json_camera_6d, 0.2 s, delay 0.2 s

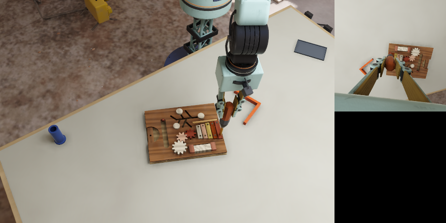R 214 -4 1055, 1 56 83, -100 8 -4, 33. Base. Camera 1103, -1 -55 -83
{"arm": {"position": [0.214, -0.004, 1.055], "rotation": [0.093, 0.827, -0.554, -0.996, 0.082, -0.044], "gripper": 0.033}, "base": [0.000, 0.000, 0.000]}

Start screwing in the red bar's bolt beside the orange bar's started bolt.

{"arm": {"position": [0.214, -0.004, 1.054], "rotation": [0.093, 0.827, -0.554, -0.996, 0.083, -0.044], "gripper": 0.000}, "base": [0.000, 0.000, 0.000]}
